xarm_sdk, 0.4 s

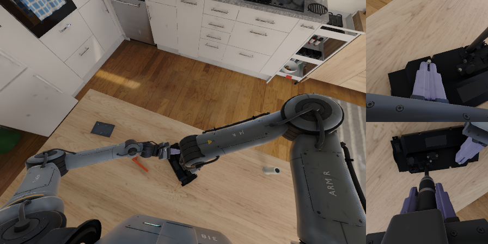R 263 -16 190, -1 0 -100, 73 69 0, 30. L 325 66 56, 18 -74 -65, -97 -23 0, 2. Base. Head 10 68. Camera 216 10 851, 37 7 -93, 18 -98 0
right.set_servo_cartesian([263.4, -16.0, 190.0, -179.8, -0.4, 133.4])
right.set_gripper_position(274)
left.set_servo_cartesian([324.7, 66.3, 56.3, 180.0, -49.8, -76.6])
left.set_gripper_position(18)
base.move(0.0, 0.0, 0.0)
head.move(10.1, 67.9)

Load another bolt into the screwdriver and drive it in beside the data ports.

right.set_servo_cartesian([263.4, -16.0, 185.2, -179.9, -0.4, 133.4])
right.set_gripper_position(10)
left.set_servo_cartesian([324.5, 66.7, 54.2, 179.9, -49.5, -76.4])
left.set_gripper_position(27)
base.move(0.1, -0.1, 0.0)
head.move(10.3, 67.9)
